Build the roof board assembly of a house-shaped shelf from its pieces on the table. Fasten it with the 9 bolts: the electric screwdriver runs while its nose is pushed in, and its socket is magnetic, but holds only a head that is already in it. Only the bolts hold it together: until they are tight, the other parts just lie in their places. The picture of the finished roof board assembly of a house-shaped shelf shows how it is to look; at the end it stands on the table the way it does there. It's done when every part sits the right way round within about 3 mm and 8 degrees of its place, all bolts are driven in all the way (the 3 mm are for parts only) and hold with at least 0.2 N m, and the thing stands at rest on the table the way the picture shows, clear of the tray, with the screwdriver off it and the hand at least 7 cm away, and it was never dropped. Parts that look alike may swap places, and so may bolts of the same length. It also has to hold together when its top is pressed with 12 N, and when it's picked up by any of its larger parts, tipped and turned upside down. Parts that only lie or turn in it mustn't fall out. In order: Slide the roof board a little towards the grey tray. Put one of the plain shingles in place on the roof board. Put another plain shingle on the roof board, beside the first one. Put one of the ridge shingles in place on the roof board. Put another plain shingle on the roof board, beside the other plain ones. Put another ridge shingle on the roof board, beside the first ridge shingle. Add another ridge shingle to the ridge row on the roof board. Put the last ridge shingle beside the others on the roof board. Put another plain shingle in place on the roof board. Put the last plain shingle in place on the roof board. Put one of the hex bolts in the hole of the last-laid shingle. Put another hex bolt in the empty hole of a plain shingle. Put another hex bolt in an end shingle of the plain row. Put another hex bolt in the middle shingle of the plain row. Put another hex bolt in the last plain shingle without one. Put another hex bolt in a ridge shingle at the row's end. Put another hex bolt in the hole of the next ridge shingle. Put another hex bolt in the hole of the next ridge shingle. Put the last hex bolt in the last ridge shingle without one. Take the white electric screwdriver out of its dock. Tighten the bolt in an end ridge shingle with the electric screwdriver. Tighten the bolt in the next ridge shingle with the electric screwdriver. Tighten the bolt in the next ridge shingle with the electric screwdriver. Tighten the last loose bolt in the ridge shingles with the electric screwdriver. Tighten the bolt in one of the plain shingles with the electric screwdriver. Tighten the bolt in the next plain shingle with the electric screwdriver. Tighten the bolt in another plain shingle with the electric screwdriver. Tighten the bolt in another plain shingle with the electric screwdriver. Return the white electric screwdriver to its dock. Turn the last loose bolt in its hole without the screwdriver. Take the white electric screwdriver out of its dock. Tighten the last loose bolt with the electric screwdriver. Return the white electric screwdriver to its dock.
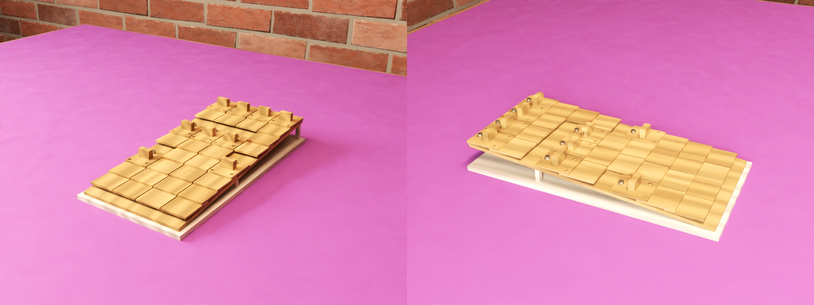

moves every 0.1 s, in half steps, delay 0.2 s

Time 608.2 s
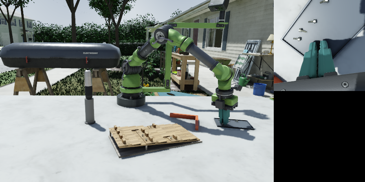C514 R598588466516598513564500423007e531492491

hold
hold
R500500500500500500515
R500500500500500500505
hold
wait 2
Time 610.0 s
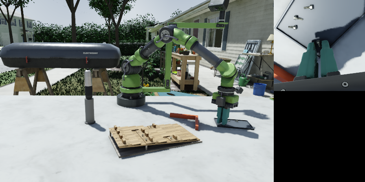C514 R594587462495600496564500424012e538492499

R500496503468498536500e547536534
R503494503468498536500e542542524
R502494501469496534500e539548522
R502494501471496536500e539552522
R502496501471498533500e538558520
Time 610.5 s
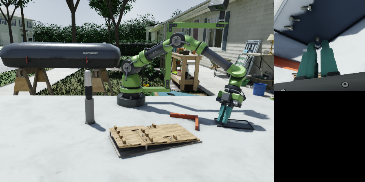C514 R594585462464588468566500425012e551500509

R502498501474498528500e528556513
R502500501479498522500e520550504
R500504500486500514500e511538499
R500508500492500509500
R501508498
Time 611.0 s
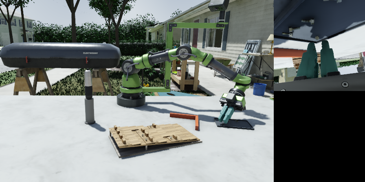C514 R594584462444565449567500426012e560514513

R501504498499498502500
hold
hold
hold
hold
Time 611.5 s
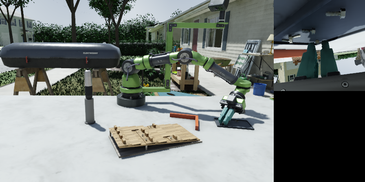C514 R595586462441560446568500427012e561518513

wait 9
R499502502e496502492
R500504503
R499506502
Re498506493
R500502500
hold
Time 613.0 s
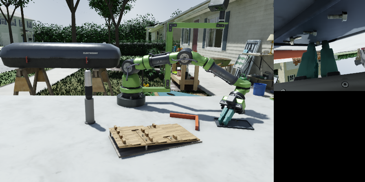C514 R595586463441560446568500427012e561518512

hold
R499502502500500500495
hold
hold
hold
hold
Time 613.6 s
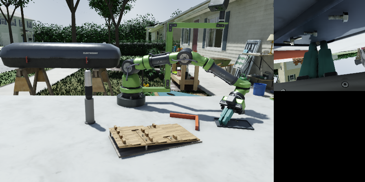C514 R594586463441560446568500427007e561518512

R502502501500500500497
hold
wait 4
R500500500
R500486500e493492489
R501468498
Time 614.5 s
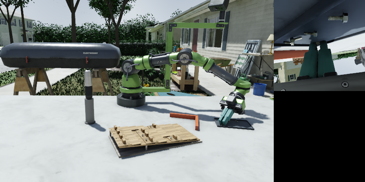C514 R594586463441560446568500426006e561518512

R500442497501500498500
R490426497503502497500
R463428485508506491500
R438442475515508484500
R420462468519510480500
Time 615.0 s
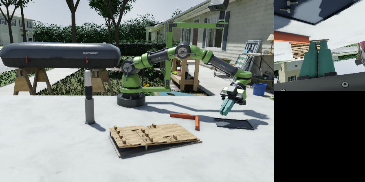C514 R593573462442562447567500426006e558510511

R413478468520510475500
R410486465520512475500e394434450
R409490462520512475500
R407494463519512474500
R404494466519512474500
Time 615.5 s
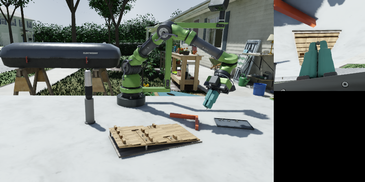C514 R570565453453581465560500420006e534488499

R404494466519512474500
R407494465517512473500
R407496465517512473500
R405500464517510473500e410488499
R408504464516510471500
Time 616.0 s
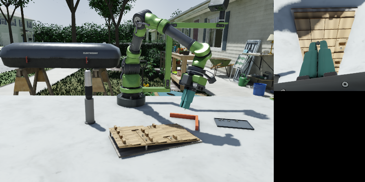C514 R547564444471594482552500415006e506476495

R409506462514512473500
R407510465514512473500
R406514467514510473500e418518490
R407514468513510472500
R416516470511510473500
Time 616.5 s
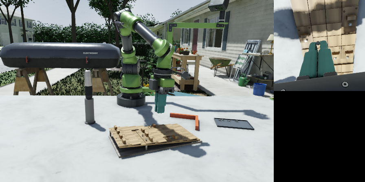C514 R520565434498600499542500409006e484475494

R433524474508508478500
R451532481505506484500
R475538490504504493500
R493540496
R500530500500500500500
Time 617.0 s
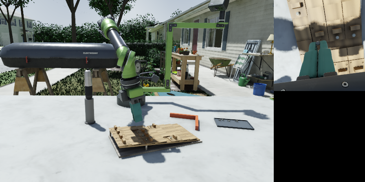C514 R501572427519598507535500406006e467483491

R500516500
R498508499
R498506499
hold
hold
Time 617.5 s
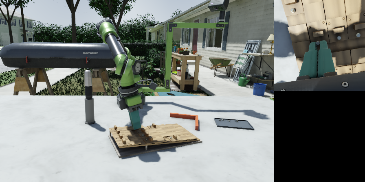C514 R501578427519598507535500406006e466487488

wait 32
R501502498
R503508497
R503512497
R500512497
R497510497
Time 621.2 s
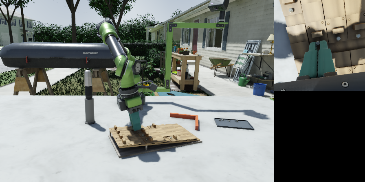C514 R501579426519598507535500406006e466487487

R498508499
R500506500
R499506502
R497506500
Re491508498
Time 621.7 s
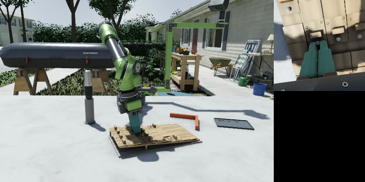C514 R501581426519598507535500406006e466489486

hold
hold
hold
hold
hold
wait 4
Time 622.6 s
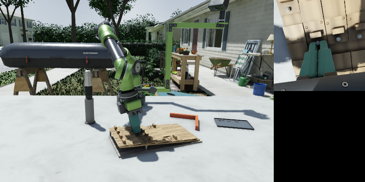C514 R501581426520598507535500406006e465489486

hold
hold
hold
hold
hold
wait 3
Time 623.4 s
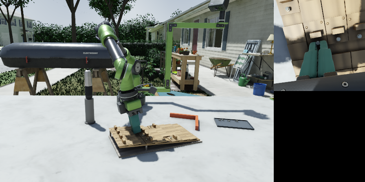C514 R501581426520598507535500406006e464489486

hold
hold
hold
hold
hold
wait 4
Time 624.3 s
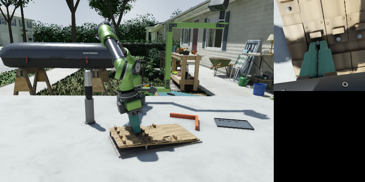C514 R501581426520598507535500406006e464489486

hold
hold
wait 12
R497504500
R497500500
R499498502
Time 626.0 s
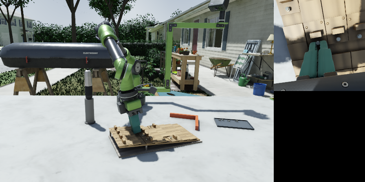C514 R501581426520598507535500406006e464489486

R500498503
R500500503
R499504502
R500504500
R502502501
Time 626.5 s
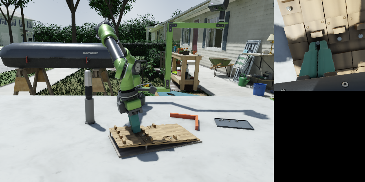C514 R501581426519598507535500406006e465489487

hold
R500500500
R498500499
hold
R500500497
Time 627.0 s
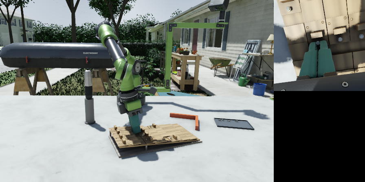C514 R501582427519598507535500406006e465489487

hold
R500500500
hold
R500502500
R500504500
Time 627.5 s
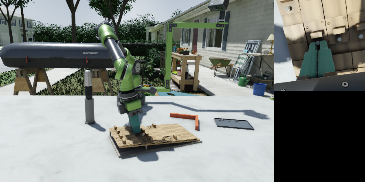C514 R501582426519598507535500406006e465489486

hold
hold
hold
hold
hold
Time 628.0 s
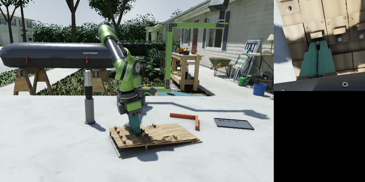C514 R501582426519598507535500406006e465489486

hold
hold
hold
hold
hold
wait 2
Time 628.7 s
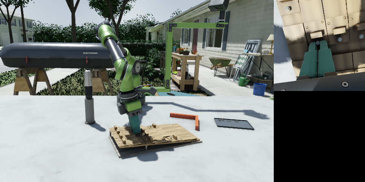C514 R501582426519598507535500406006e465489486

hold
hold
hold
hold
hold
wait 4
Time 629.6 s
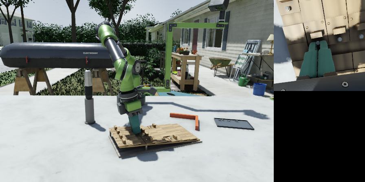C514 R501582426519598507535500406006e465489486

hold
hold
hold
hold
hold
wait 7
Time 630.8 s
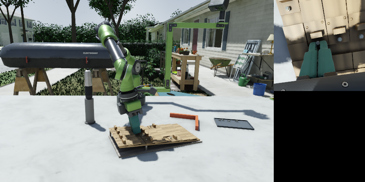C514 R501582426519598507535500406006e465489486

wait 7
R498502499
R498502499500500500506
hold
hold
hold
hold
hold
hold
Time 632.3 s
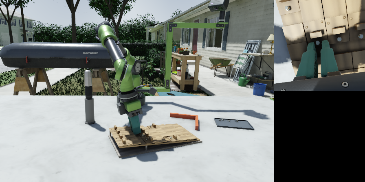C514 R501582426519598507535500406012e465489486

hold
hold
hold
hold
hold
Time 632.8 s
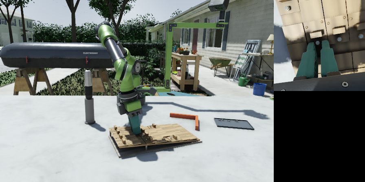C514 R501582426519598507535500406012e465489486

hold
hold
hold
R500502500
hold
